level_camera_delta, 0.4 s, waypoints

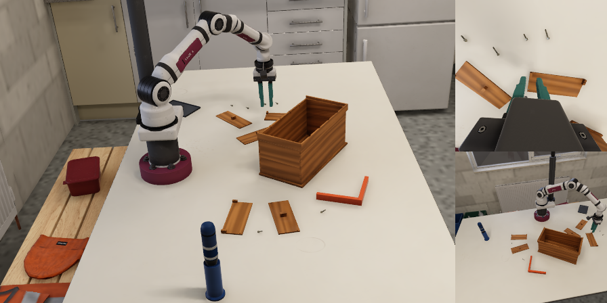R 79 927 1996, 2 100 1, 98 -2 -17, 22. Camera 975, -4 49 87, 100 8 0

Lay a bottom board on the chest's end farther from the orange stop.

R499503498499506502496
